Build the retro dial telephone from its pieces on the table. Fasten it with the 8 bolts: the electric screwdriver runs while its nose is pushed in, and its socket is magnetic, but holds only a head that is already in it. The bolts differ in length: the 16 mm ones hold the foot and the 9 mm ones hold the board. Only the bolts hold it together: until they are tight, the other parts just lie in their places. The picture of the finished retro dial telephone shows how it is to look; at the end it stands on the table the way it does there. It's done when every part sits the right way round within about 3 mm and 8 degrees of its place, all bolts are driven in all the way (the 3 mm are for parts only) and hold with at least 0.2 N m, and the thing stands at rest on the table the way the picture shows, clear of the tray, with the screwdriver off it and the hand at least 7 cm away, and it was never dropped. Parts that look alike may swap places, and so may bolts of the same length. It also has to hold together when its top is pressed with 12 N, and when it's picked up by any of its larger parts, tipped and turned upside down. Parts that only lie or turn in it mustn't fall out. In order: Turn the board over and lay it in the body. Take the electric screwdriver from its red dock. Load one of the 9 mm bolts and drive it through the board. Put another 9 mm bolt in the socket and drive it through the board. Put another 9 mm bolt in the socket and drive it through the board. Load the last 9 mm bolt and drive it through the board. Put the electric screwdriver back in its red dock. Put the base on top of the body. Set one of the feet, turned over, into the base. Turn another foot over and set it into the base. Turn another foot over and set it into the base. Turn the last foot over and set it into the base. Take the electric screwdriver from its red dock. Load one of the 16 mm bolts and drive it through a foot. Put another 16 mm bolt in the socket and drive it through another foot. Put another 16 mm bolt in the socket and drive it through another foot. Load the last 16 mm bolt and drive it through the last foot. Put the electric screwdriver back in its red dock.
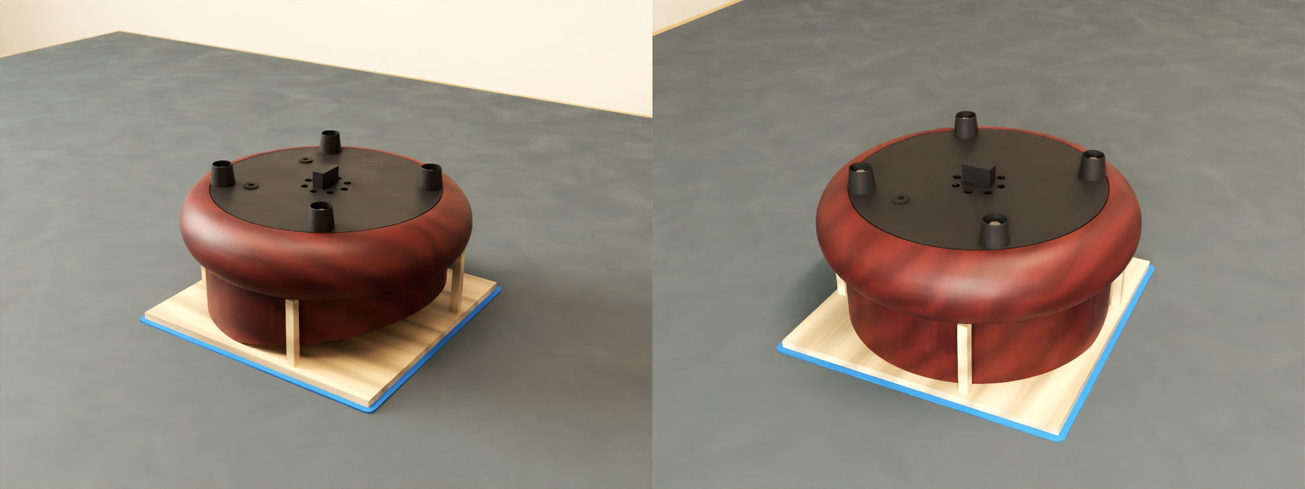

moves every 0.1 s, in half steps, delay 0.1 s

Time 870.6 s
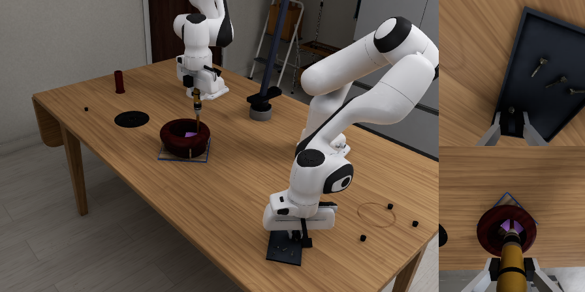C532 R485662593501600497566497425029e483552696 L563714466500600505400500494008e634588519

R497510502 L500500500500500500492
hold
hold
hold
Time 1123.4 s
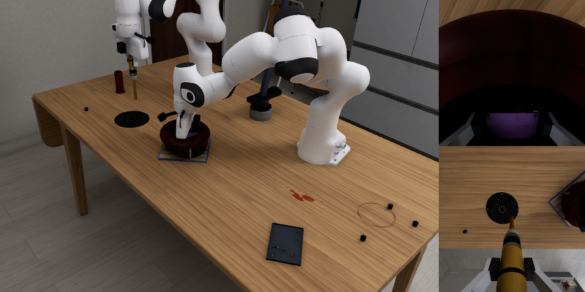C532 R418647635499600500566500425029e486550721 L474701586500600500513500599066e556588527

hold
L500500500500502500500
hold
hold
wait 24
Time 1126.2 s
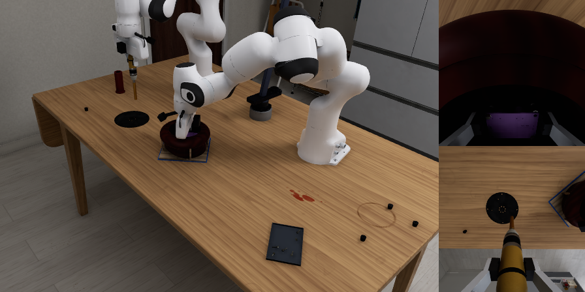C532 R418647635499600500566500425029e486550721 L474701586500600500514500599066e556588527

hold
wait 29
L500500500500502500500
hold
hold
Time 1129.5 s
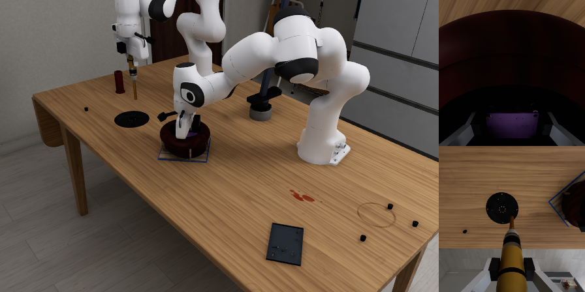C532 R418647635499600500566500425029e486550721 L474701586500600500514500599066e556588527

L502500499500504500500
hold
hold
hold
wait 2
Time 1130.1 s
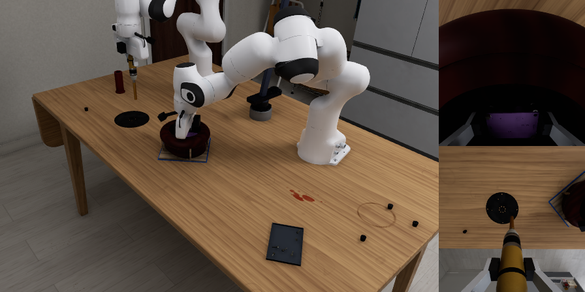C532 R418647635499600500566500425029e486550721 L474701586500600500515500599067e556588527

hold
hold
hold
hold
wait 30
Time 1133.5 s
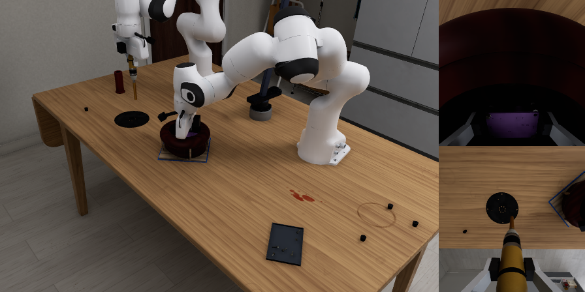C532 R418647635499600500566500425029e486550721 L475701586500600500515500599067e556588527

hold
hold
hold
hold
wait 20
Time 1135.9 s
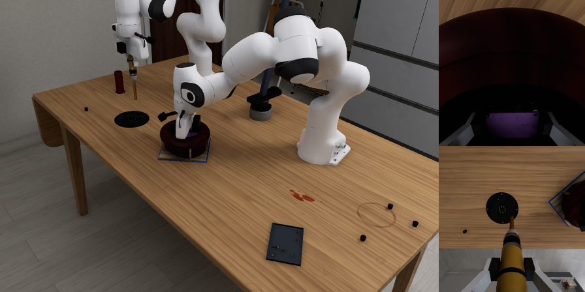C532 R418647635499600500566500425029e486550721 L475701586500600500515500599067e556588527

hold
hold
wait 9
L500500500500504500500
L500500500500506500500
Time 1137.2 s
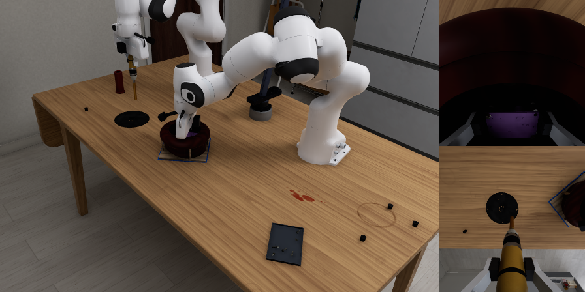C532 R418647635499600500566500425029e486550721 L475701586500600500515500599067e556588527

L500500500500508500500
hold
L502500499498508501500
L502500499498508501500
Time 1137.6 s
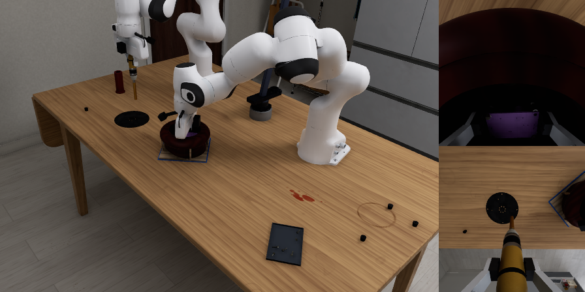C532 R418647635499600500566500425030e486550721 L474701586500600500517500598067e556589527

L500500500500508500500
L500500500500508500500
L502500499500508500500
L502500499500508500500
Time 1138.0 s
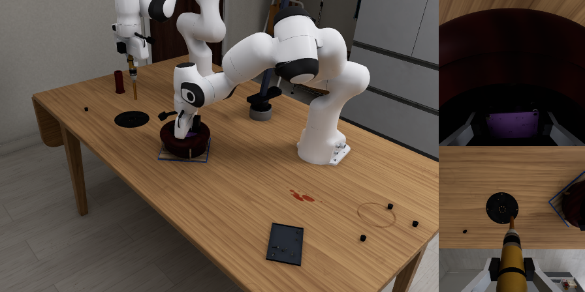C532 R418647635499600500566500425029e486550721 L474701586500600500520500598067e556589527

hold
hold
hold
hold
hold
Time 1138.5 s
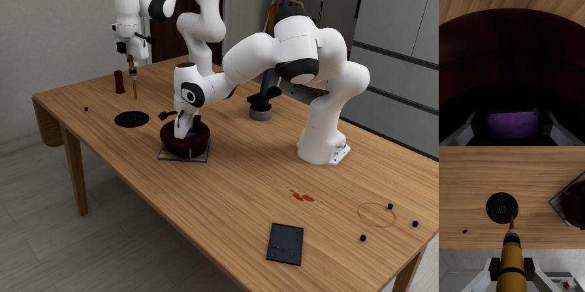C532 R418647635499600500566500425029e486550721 L475701586499600500522500598067e557589527

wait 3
L502500499500502500500
L500500500500500500500
L500500500500498500500
L500500500
hold
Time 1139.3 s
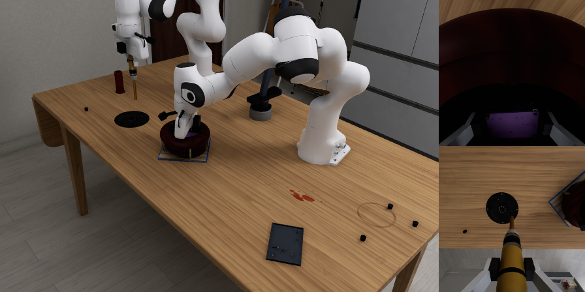C532 R418647635499600500566500425029e486550721 L475701586499600500519500598067e557588527

hold
hold
hold
hold
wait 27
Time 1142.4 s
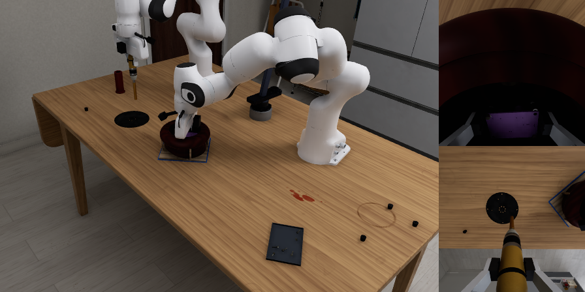C532 R418647635499600500566500425029e486550721 L475701586499600500519500598067e557588527

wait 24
L500500500500502500500
L500500500500494500500
L500500500499490498500
L500500500499492498500
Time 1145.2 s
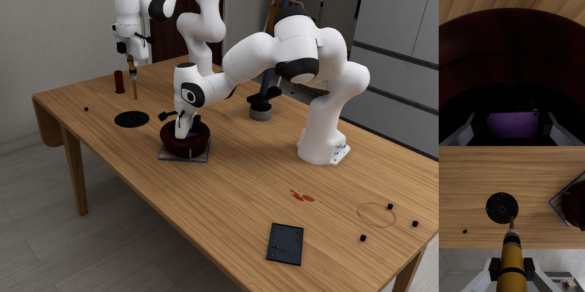C532 R418647635499600500566500425029e486550721 L475701586499600500517500599067e557588527

hold
hold
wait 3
L500500500500500500514
L500500500500500500504
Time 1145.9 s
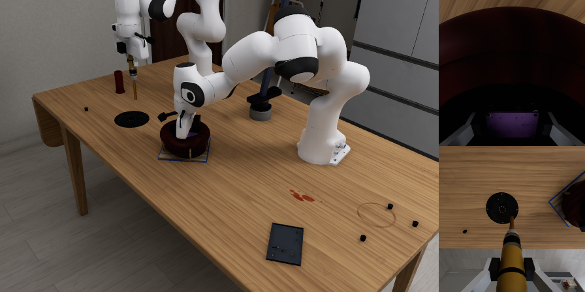C532 R418647635499600500566500425029e486550721 L475701586500600500513500599066e556588527

hold
hold
hold
hold
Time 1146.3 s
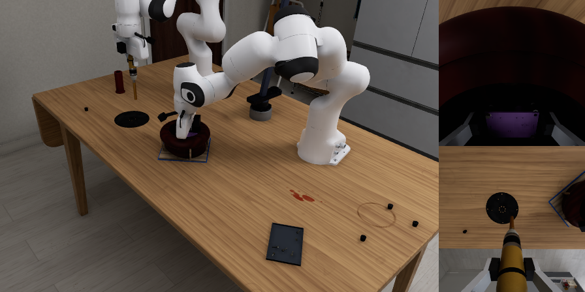C532 R418647635499600500566500425029e486550721 L475701586500600500514500599070e556588527

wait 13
L500496500
L497492500
L496488501
L496486501
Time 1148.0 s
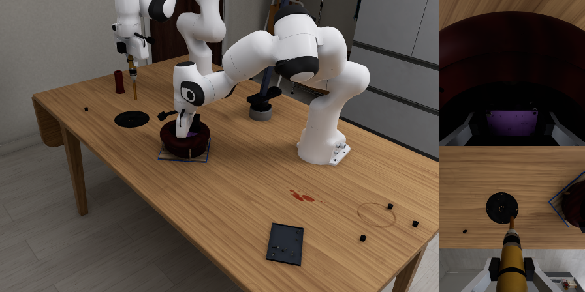C532 R418647635499600500566500425029e486550721 L474700586500600500513500599070e557588527

L497480500
L499474498
L500468500e515488496
L500468500
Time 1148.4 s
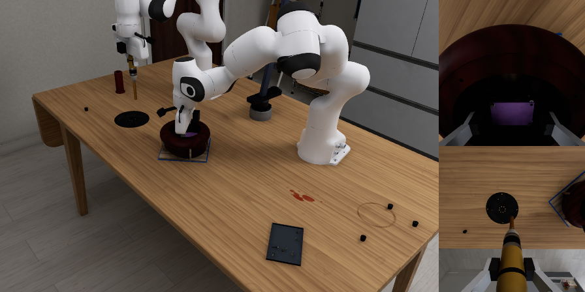C532 R418647635499600500566500425029e486550721 L474695586500600499513501599070e558586528

R510496487 L502470499
R527494470 L504470495
R546490448 L513468480
R560486433 L523464460
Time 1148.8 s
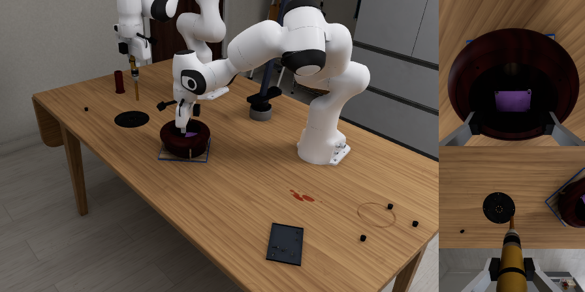C532 R422646631499600500566500425029e486550721 L475689585500600499514501599070e562583528

R568482424 L538470437500500500500
R571480422 L550482423
R571482422 L557494412e582488473
R571484422 L559500411
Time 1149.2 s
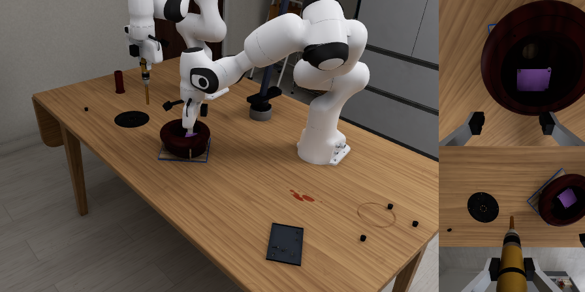C532 R436643615499600500566501425029e486549716 L483683572499600499514501599070e575577525

R570488423 L559506411
R570492420 L557510412
R570496420 L557514412
R570500420 L558516414
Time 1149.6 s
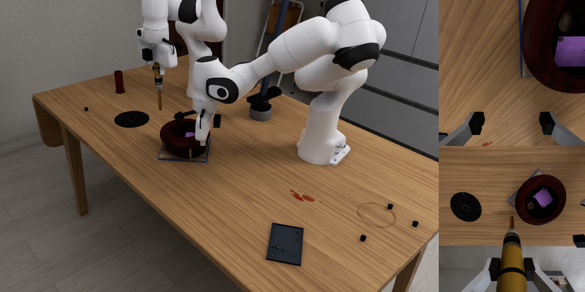C532 R450641598499600500566501425029e483550707 L495685553499600499514501599070e591576521

R567510422497500500500 L558518414
R563522428 L558518414
R548530444 L551516424
R531534464 L538510441
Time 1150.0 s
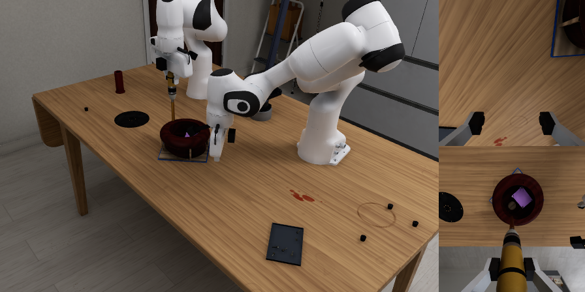C532 R464644582499600500566500425029e480552696 L507688535500600500514501599070e606576520

R514534482 L524504465
R502536493
R499534498
R498536501 L500500500
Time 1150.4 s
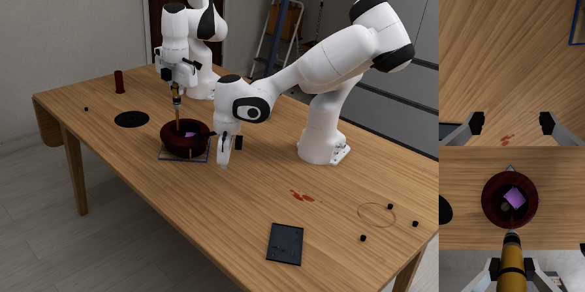C532 R467651579500600499566500425029e478554689 L511689529500600500514500599070e612577520

R501524502
R500510500
R500500500
hold
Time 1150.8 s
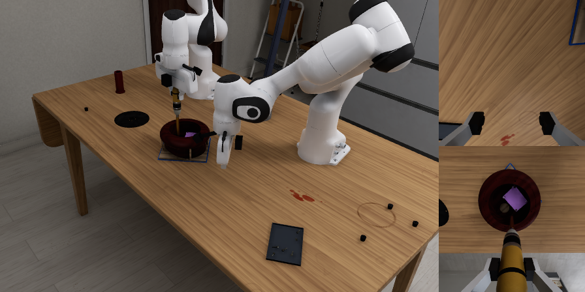C532 R467656579500600499566499425029e477555687 L511689529500600499514501599070e612577520

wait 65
R510500507
R524504519502500499500
R539504528
R543504530502500499500
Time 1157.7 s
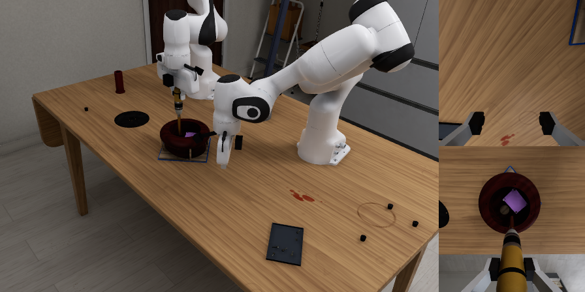C532 R469656581500600499566499425029e478554688 L511689529500600499514501599070e612577520

R543504530503500498500
R541506532
R538504527503500498500
R534504522
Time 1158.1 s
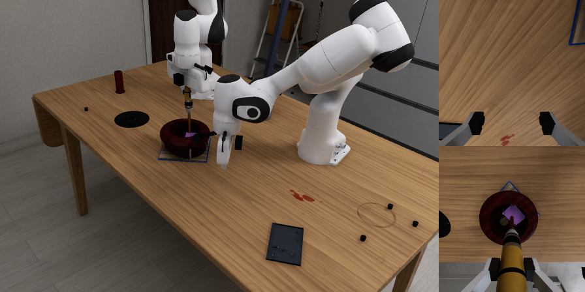C532 R478658587501600501566500425029e481553693 L511689529500600499514501599070e612577520

R525504516
R520504513
R510500507
hold
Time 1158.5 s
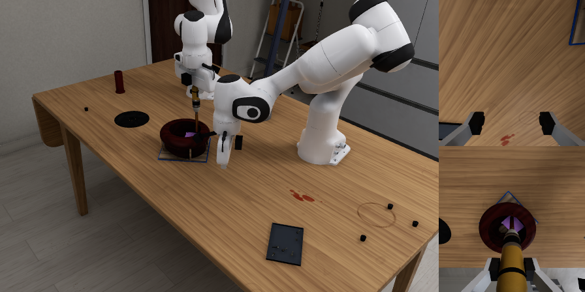C532 R484659591502600502566500425029e483552695 L511689529500600499514501599070e612577520

hold
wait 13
R502500499
R502502499
R502504499
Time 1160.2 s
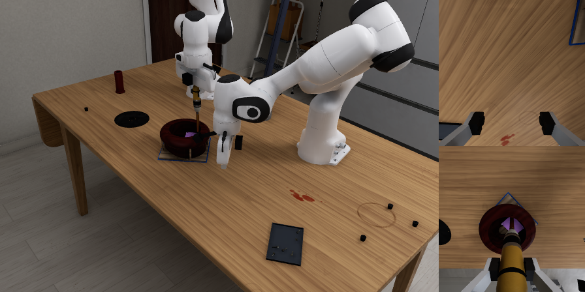C532 R485659591502600502566500425029e483552695 L511689529500600499514501599070e612577520

R501504502
R501504502
hold
hold
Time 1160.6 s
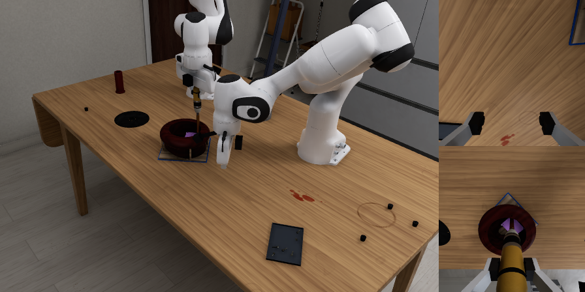C532 R485660591502600501566500425029e483552695 L511689529500600499514501599070e612577520

hold
hold
hold
hold
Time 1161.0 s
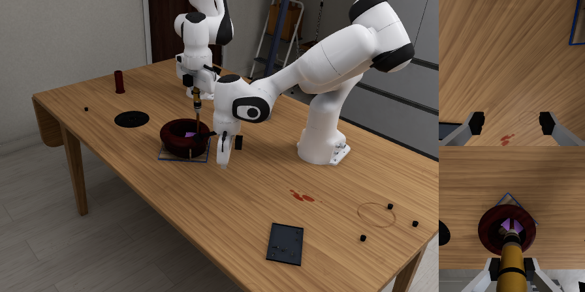C532 R485660591502600501566500425030e483552695 L511689529500600499514501599070e612577520

hold
R500500500
hold
R500502500
hold
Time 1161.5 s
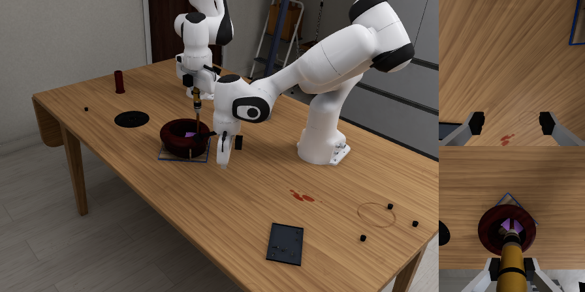C532 R485660591502600501566500425029e483552694 L511689529500600499514501599070e612577520

hold
hold
R500500500
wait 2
R500500500
hold
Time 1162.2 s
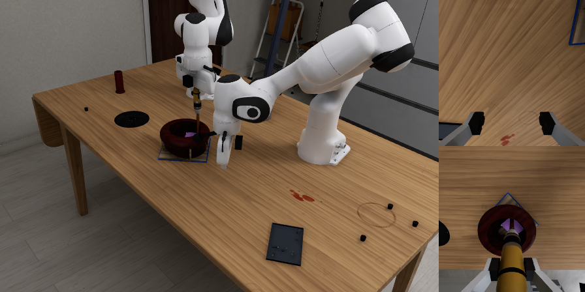C532 R485661591502600502566500425029e483552694 L511689529500600499514501599070e612577520

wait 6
R500502500
hold
R500500500499500498500
hold
hold
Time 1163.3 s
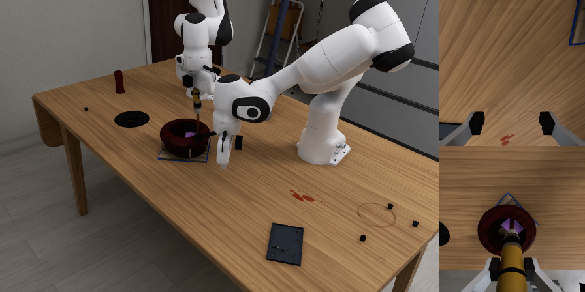C532 R485661591502600501566500425029e483552694 L511689529500600499514501599070e612577520

hold
hold
hold
hold
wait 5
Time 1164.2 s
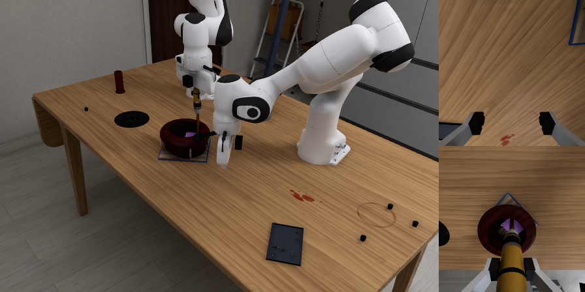C532 R485661591502600501566500425029e483552694 L511689529500600499514501599070e612577520

hold
hold
R500502500
hold
hold
R502500499
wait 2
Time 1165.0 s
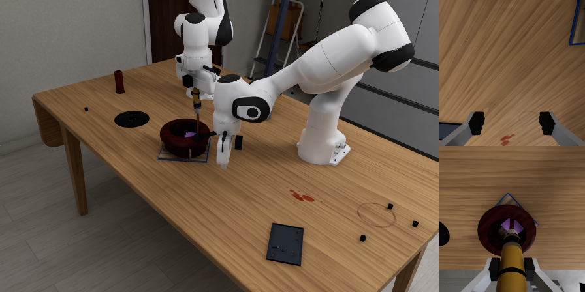C532 R485661591502600502566500425029e483552694 L511689529500600499514501599070e612577520

R500500500
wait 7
R500502500
hold
hold
R502500499
hold
hold
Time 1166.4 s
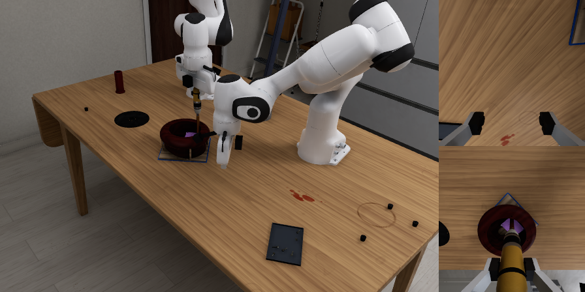C532 R485661591502600502566500425029e483552694 L511689529500600499514501599070e612577520

R500500500
hold
hold
hold
hold
hold
R500502500
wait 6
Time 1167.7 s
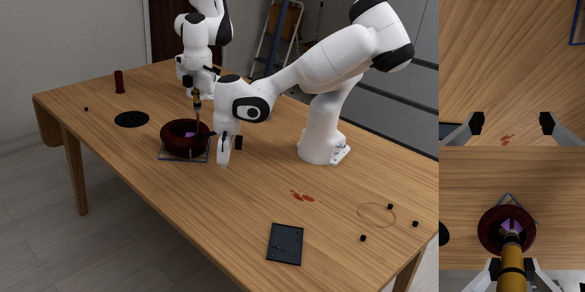C532 R485661591502600501566500425029e483552694 L511689529500600499514501599070e612577520

hold
hold
hold
hold
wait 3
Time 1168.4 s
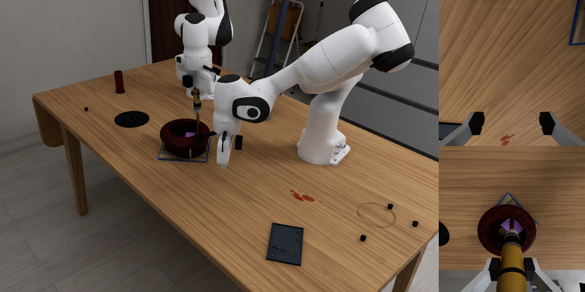C532 R485661591502600501566500425029e483552694 L511689529500600499514501599070e612577520

hold
hold
hold
hold
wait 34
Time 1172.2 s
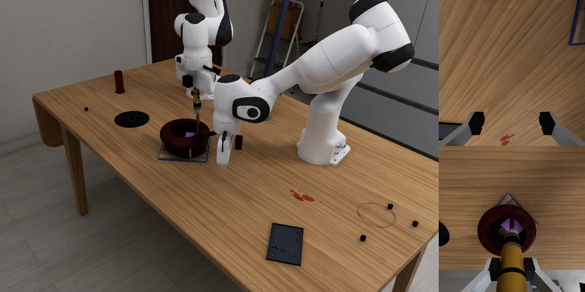C532 R485661591502600501566500425029e483552694 L511689529500600499514501599070e612577520

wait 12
R502504499
R502506499
R500508500
hold
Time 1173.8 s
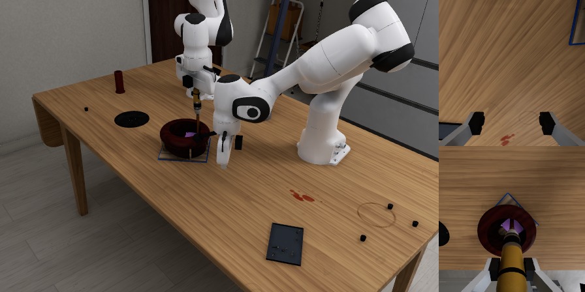C532 R485661591502600502566500425029e483552694 L511689529500600499514501599070e612577520

R500506500
hold
R501508502
hold
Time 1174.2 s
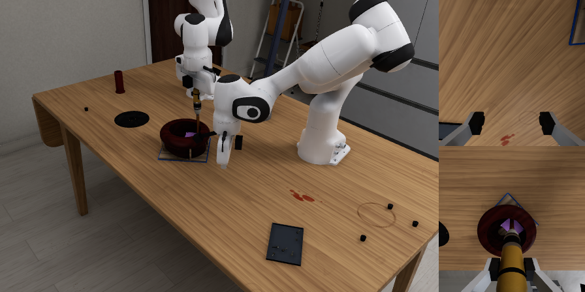C532 R485661591502600502566500425029e482552694 L511689529500600499514501599070e612577520

hold
R502506499
hold
hold
